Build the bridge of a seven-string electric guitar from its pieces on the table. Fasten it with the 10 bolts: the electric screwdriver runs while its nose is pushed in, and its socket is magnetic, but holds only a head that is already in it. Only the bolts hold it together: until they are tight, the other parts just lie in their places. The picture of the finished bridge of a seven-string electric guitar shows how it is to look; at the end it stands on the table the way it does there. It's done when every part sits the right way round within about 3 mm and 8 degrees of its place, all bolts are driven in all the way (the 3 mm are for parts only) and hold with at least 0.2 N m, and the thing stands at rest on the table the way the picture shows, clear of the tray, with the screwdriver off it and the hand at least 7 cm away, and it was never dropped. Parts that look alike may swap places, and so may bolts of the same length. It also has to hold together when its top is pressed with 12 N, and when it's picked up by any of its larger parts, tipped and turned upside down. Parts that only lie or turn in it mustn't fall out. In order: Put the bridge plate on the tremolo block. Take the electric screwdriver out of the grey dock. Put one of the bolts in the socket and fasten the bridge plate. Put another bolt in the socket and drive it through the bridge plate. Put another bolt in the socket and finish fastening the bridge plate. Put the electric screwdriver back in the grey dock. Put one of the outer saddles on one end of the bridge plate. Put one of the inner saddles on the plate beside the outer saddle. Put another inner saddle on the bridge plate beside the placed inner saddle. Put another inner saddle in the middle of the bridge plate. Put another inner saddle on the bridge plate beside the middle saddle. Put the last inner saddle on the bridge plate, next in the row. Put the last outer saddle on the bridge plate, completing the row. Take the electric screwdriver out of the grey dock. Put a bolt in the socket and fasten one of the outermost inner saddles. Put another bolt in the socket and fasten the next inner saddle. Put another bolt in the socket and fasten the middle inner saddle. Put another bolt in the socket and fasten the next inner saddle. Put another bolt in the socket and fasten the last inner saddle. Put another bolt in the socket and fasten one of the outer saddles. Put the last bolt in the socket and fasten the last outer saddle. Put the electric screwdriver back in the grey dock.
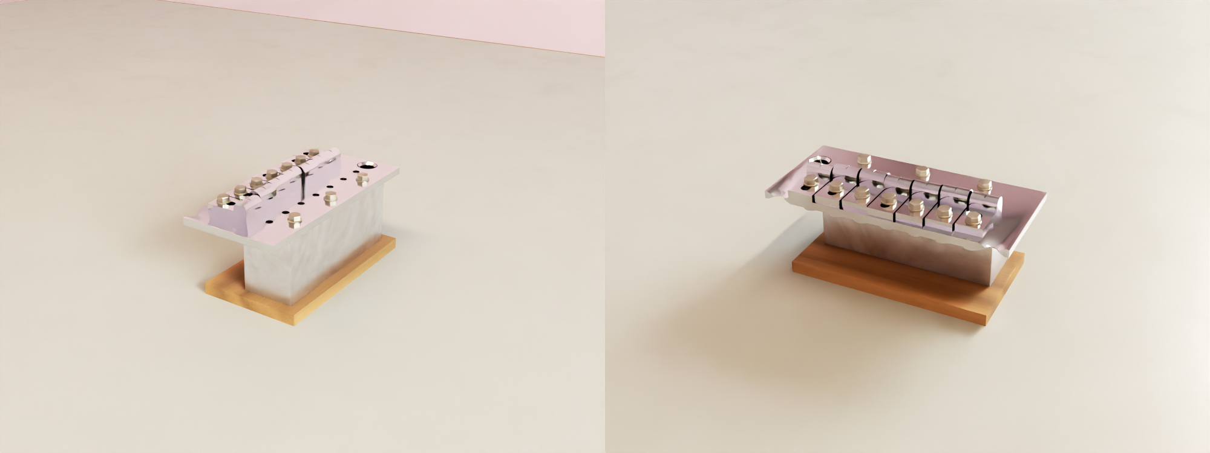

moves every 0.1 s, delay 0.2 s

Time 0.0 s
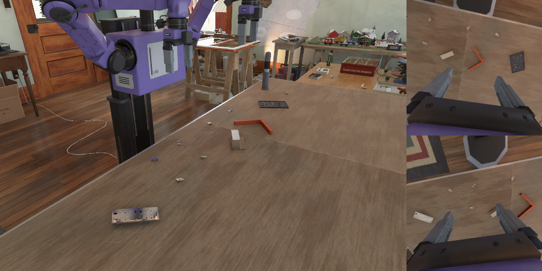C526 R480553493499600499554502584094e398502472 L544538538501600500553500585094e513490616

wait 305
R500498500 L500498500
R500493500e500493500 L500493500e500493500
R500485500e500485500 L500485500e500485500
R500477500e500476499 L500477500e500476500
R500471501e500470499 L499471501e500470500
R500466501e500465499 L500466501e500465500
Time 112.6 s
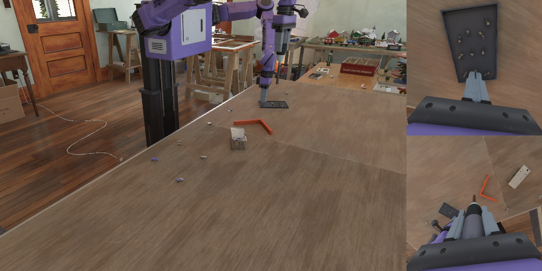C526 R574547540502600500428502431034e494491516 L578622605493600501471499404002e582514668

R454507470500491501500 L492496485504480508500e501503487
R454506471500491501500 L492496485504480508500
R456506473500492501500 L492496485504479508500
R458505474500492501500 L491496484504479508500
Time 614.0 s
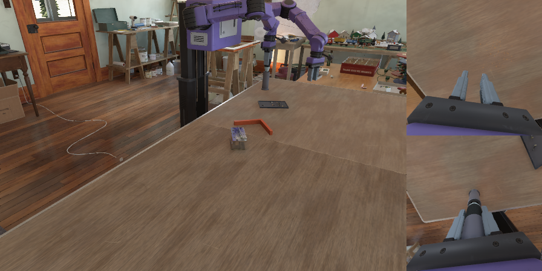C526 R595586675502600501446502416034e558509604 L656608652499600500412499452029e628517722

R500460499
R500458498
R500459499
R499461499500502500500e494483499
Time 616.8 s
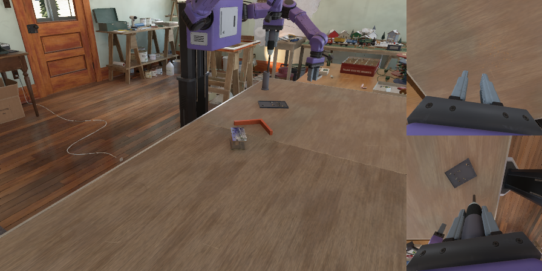C526 R586555623502600506409499542034e522479570 L656608652499600500412499452029e628517722

R495498473500521501500 L469503476500483500500
R495498473499521501500 L463503471500480500500
R495498473499521502500 L460505469500479500500
R495498473499521502500 L460506469500479500480
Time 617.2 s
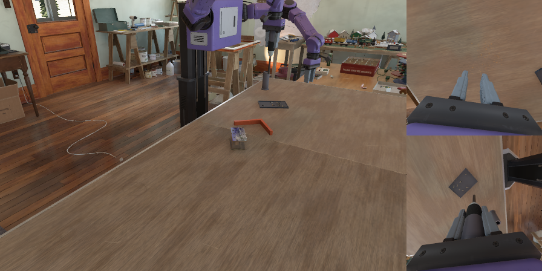C526 R585554613502600505424498565034e515478567 L646609644499600500423499436029e628517717

R495497472500521501500 L461505469500478500500
R495497471500522501500e484499494 L461504469500478500500
R495497472499522501500 L460503469500478500500
R495497472499521501500 L459505470500478500500
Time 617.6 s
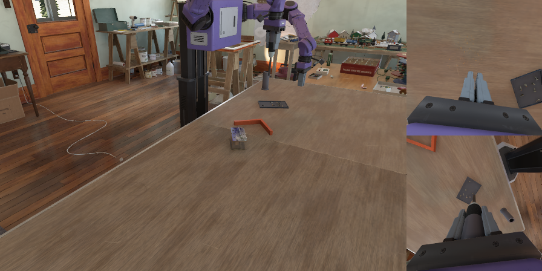C526 R583554603501600504445497583034e510476566 L632611632499600500444500417008e627519707

R495497473499521501500 L460505470499478500500
R495497474499521501500 L462505470499478500500
R495497475498521501500 L462505470500478500500
R495496475498521501500 L462505470500478500500
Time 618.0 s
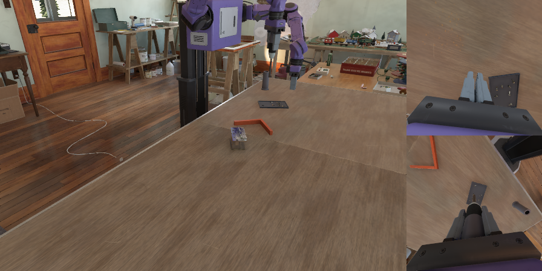C526 R581553593501600503469497595034e505475565 L618613621499600500469500405008e624522697

R495497474499522501500e491498500 L461505469500478500500
R495498473499522501500 L462506471499479500500
R495499472498521501500 L466509473499480500500
R495498473498520501500 L473513480499484500500
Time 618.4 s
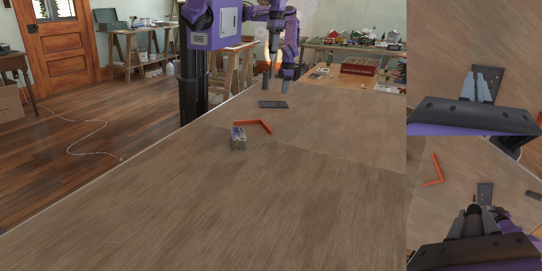C526 R580553585500600502493498600034e502474565 L606614611499600500493500400008e621525688

R496498477498518501500 L484515488500490500500
R497498483499515501500 L493514496500495500500
R498499491 L498509500
L500504501
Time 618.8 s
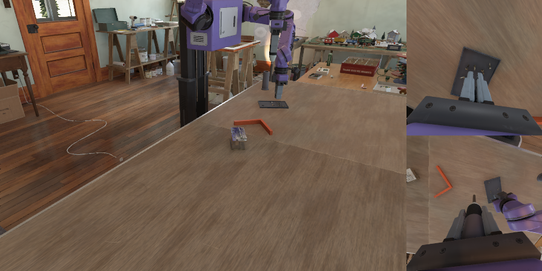C526 R579553575499600500518500598034e499473566 L597619604499600500511500401008e615530679

hold
R500498500499500500500
Re499502498
hold
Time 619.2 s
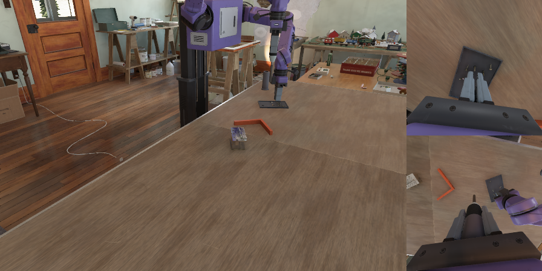C526 R578553573499600499523501597034e499473566 L597621604499600500512500401008e614531679

hold
hold
hold
hold
hold
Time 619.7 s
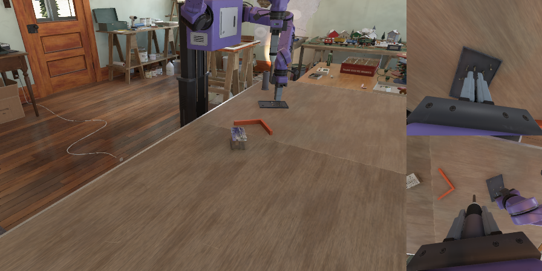C526 R578553573499600499523502597034e499473565 L597621604499600500512500401008e614531679

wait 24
L500501500500499500500
L500504500500496500500
L500506500500494500500
L500507500500493500500
L500507500500492500500
L500506500499492500500
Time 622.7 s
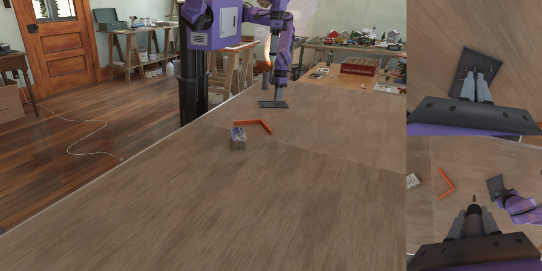C526 R578553573499600499523502597034e499473565 L597622604499600500516500401008e614532678

L500506500499494499500
L500505500
L500505500500499500500
L500505500
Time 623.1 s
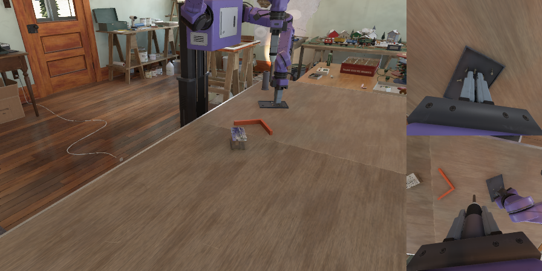C526 R578553573499600499523502597034e499473565 L597624603499600499525499403008e614534678

L500504500
L500503500
L500502500
L500502500
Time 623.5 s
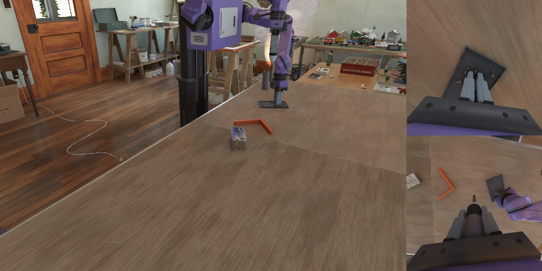C526 R578553573499600499523502597034e499473565 L597626603499600499526499403008e613535678

L500503500
L500503500
L500500500
hold
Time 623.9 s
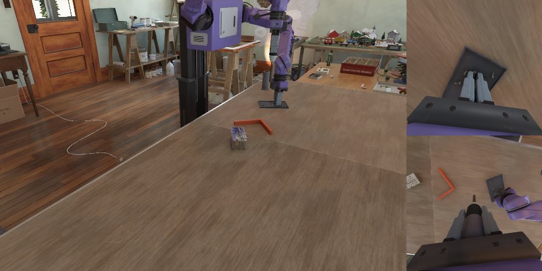C526 R578553573499600499523502597034e499473565 L597627603499600499526499403008e613536678

hold
hold
hold
hold
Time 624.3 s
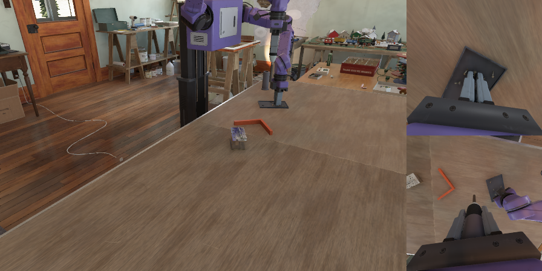C526 R578553573499600499523502597034e499473565 L597627603499600499526499403008e613536678

L500500500500500500492
hold
hold
hold
hold
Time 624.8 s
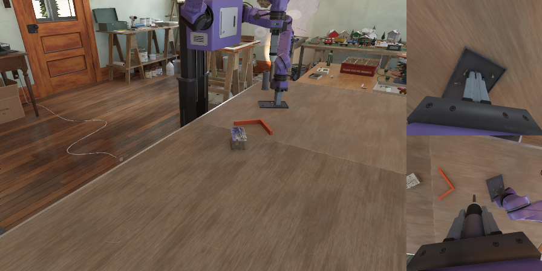C526 R578553573499600499523502597034e499473565 L598627603499600499526499403002e613536678

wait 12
L500497501499501499500
L499490500498502498500
L500485499496505496500
L500484497493509493500
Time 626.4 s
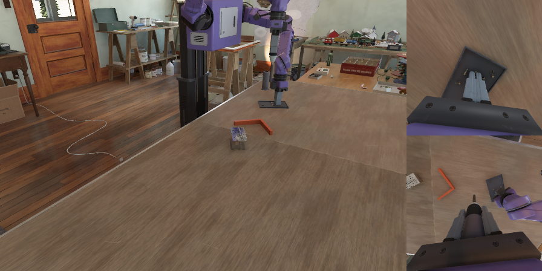C526 R578553573499600499523502597034e499473565 L598627603500600499525499403002e613536678

L500488495491513491500
L498490492490515490500
L497492491489515489500
L496493490489515489500
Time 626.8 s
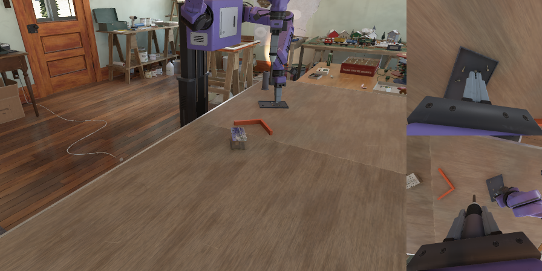C526 R578553573499600499523502597034e499473565 L597621602508599489512488401002e615531680

L496493490489514489500
L495493489489514489500
L495494489489515489500
L494494489489515489500
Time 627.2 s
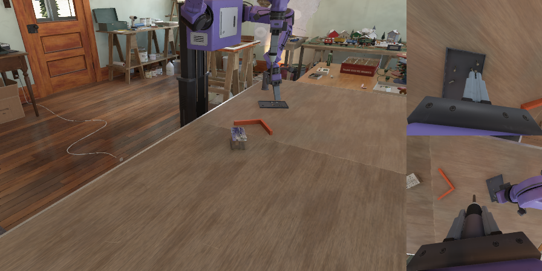C526 R578553573499600499523502597034e499473565 L595619598519594472489473404002e616527680

L494493489489515489500
L493493489489514490500
L493493489489515490500
L493493489489515489500
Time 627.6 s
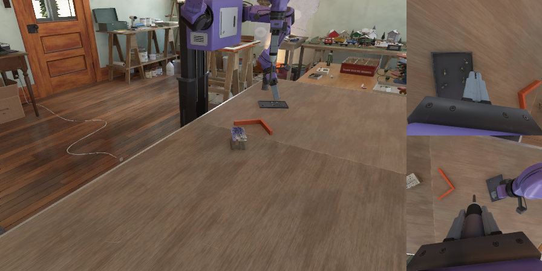C526 R578553573499600499523502597034e499473565 L593616594525586455467464413002e616526680

L493493489489515489500
L493493489489514489500
L493493490489514489500
L492493490488515489500
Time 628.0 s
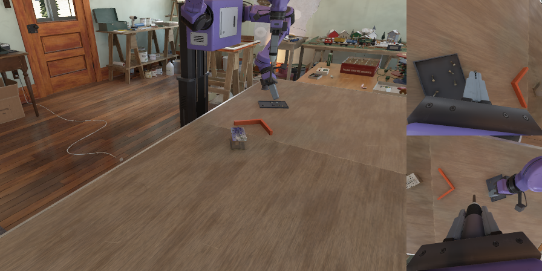C526 R578553573499600499523502597034e499473565 L591614591526577441449459424002e616526680

L492493490488515490500
L492493489489515490500
L492492489489515489500
L492493490489515489500e501507502
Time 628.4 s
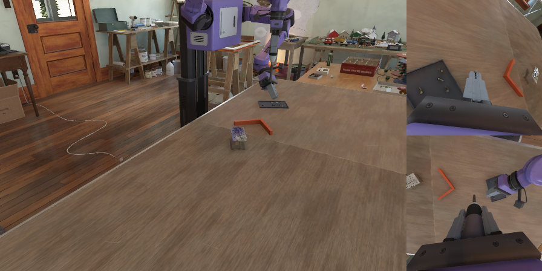C526 R578553573499600499523502597034e499473565 L588612588523564426431458442002e616528681

L492494491489515489500
L492493491489515489500
L492493491489515489500
L492493490488515489500
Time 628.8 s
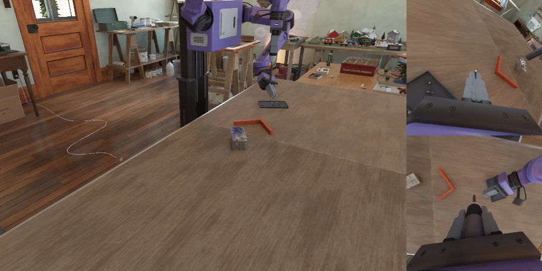C526 R578553573499600499523502597034e498474565 L585610584516550415416462462002e617530682

L492493490488514490500
L492492491489514490500
L492492492489515489500
L491492492489515489500
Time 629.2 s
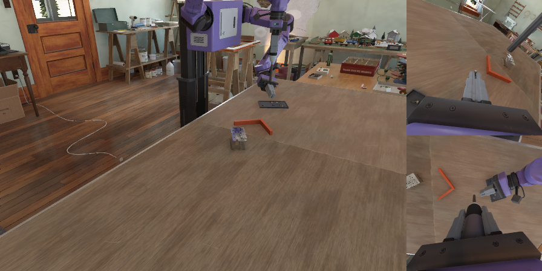C526 R578553573499600499523502597034e498474566 L582608580504534406405472486002e617536684

L490493492489515489500
L490493492489515490500e497509501
L490493493489515489500
L490493493489515489500
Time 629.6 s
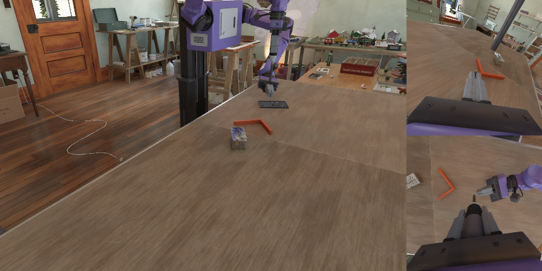C526 R578553573499600499523502597034e498474566 L579606578492523403402483504002e617540686

L491495494491512491500
L494497496494508495500
hold
L500499500
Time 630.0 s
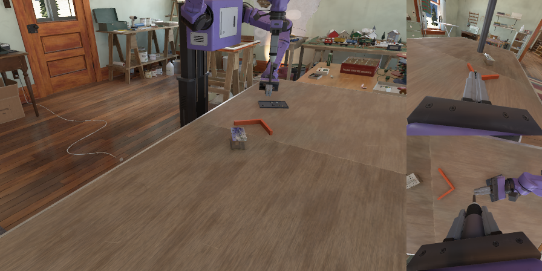C526 R578553573499600499523502597034e499473565 L576604575477513404403498523002e616542684

hold
hold
hold
L500500500500500500509
hold
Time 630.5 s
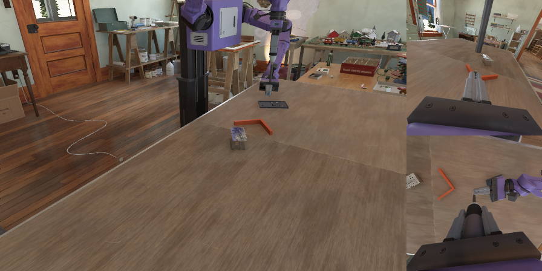C526 R578553573499600499523502597034e499473565 L576604575476512404403498524002e615542684

hold
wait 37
R499502501
R499510501
R498518501
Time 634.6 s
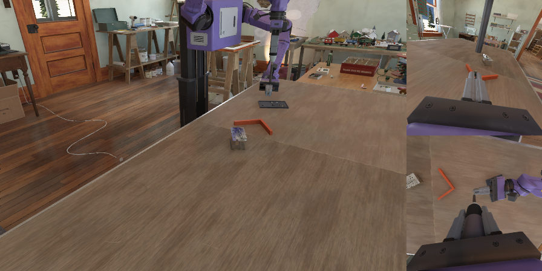C526 R578553573499600499523502597034e499473565 L576604575476512404403498524002e615542684

R498522501
R498519501
R498513501
R499507500 L499499501
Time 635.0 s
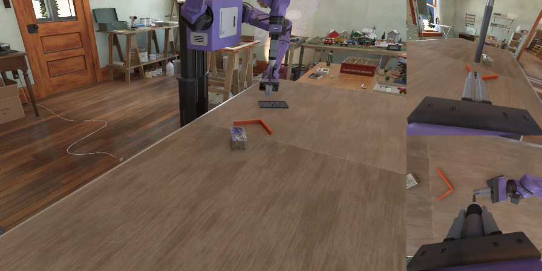C526 R578559574499600499523501597034e501475564 L576604575476512404403498524002e615542684

R499504500
R500503500 L500499501
R500503500
R500504500 L500498500
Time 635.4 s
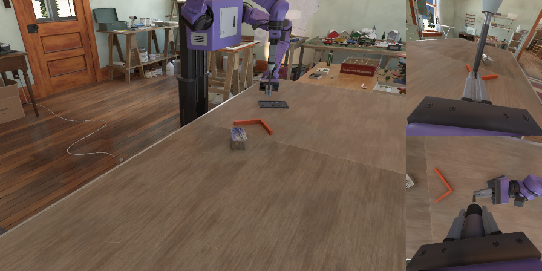C526 R578562574499600499522501597034e501476564 L576604575476512404403498524002e615542684

R500505500
R499505500
hold
R499503501
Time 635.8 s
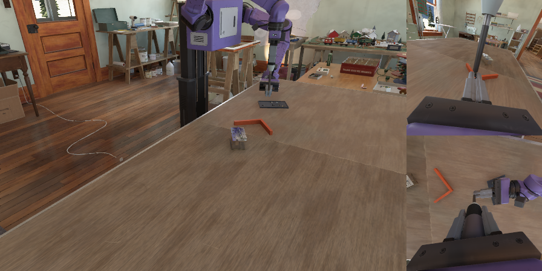C526 R578563573499600499522501597034e502476564 L576604575476513404403498524003e615542684

hold
R500502501
R500499501
R500497501
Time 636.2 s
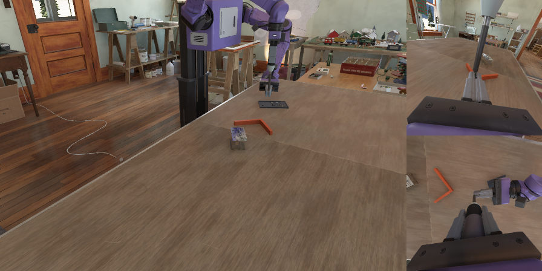C526 R578564573499600499522502597034e502476564 L576604575476513404403498524002e615542684

hold
hold
hold
hold
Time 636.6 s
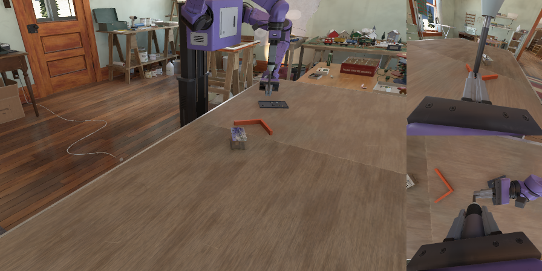C526 R578563573498600498523502597034e502475564 L576604575476512404403498524003e616542684

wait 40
L500500500500500500514
hold
hold
hold
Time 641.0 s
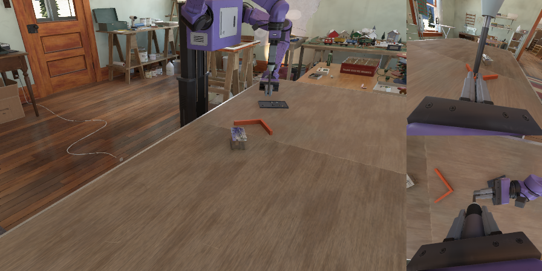C526 R578563574499600499523502597034e502475564 L576604575476512404403498524017e616542684

hold
hold
R499497500 L500498504500500499500
R499492500e497501498 L501493512501501498500
R498489497 L502490521503504496500
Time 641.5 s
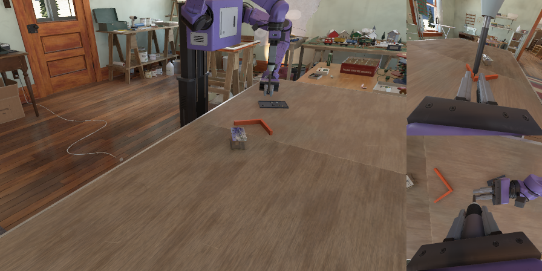C526 R578563574499600499523501597034e501476564 L576604575476512404403498524016e615542684

R494491490 L498490526506508491500
R490497481 L492493528508511488500
R486501474 L487495527510513486500
R483503470 L484497527510514485497
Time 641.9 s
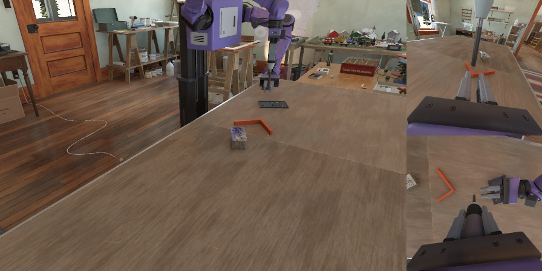C526 R576561570499600499523501597034e498476562 L576600584470521407405505532016e620533689

R482504469 L483499527510514485509
R482504469e480512490 L482500528510514485497
R484504470 L482499528511514485500
R484505470 L483498528511514484500
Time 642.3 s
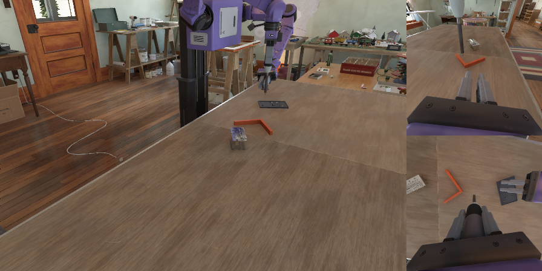C526 R570562559499600499522501597034e491480559 L571599593461538416414517548011e622520690

R484505470 L485498529511514484500
R483505470 L488499530511515485500
R482504470e483513493 L493502531511514485500
R483504471 L499504530510514486503
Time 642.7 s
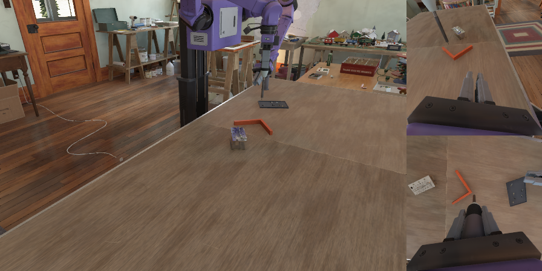C526 R564565548499600499523501597034e485484556 L565598604456556430428525565011e619505688

R483505471 L506507523509512487500
R483505471 L512508515508510489500e517521526
R484505471 L517510509507509489497
R484505471 L520511506507510489500
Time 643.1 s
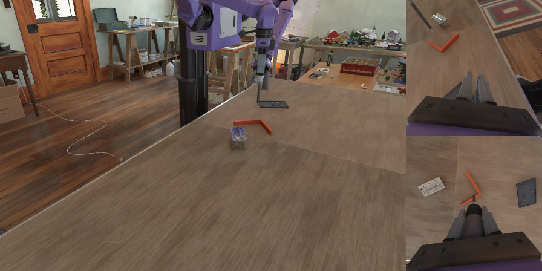C526 R558566538499600499522501597034e480487554 L566600612457569442442527577014e619501691

R484505470 L523513503508512488497
R483506469e491512495 L526514501510513487500
R483505469 L528514499510513486503e499510492
R482505469 L529514498510513485500
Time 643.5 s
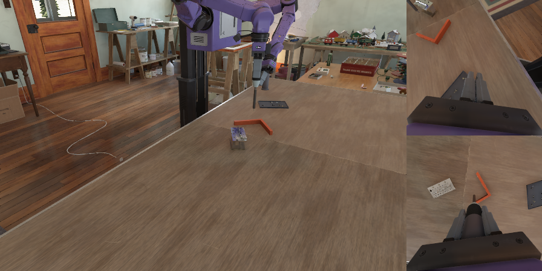C526 R552569526499600499523501597034e476493553 L575604613462582457459526587006e624512698

R483505470 L529514497510513485500
R484504471 L529513497510513485500
R484504472 L530513497510513484500e490502477
R485504473 L530512497510513484500
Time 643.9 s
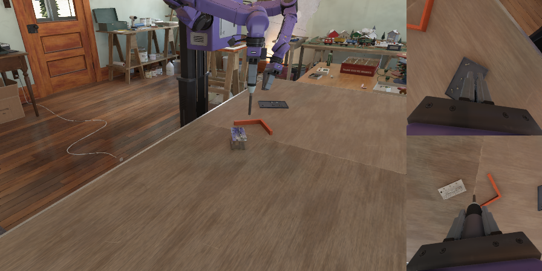C526 R546571514499600499522501597034e473497551 L586609612472592474479521596008e622513692

R486504476 L530512497510513484500
R488503479 L529513498510513485500
R491504484 L528515498510513485500
R494505488 L525517499509512486500
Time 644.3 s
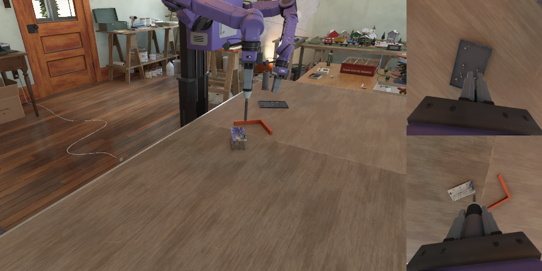C526 R541573506499600499523501597034e473499551 L596613611485598488496512599008e619514686

R497507494e501506498 L516518500507509490500
R499507498 L508517501504505494500
L502511501
R500500501
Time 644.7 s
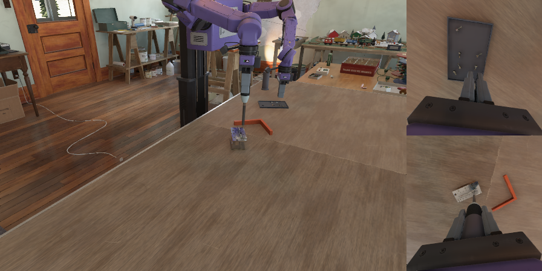C526 R539576501499600499523501597034e474501550 L604620610499600500511500599008e613517677

hold
hold
hold
L500500500
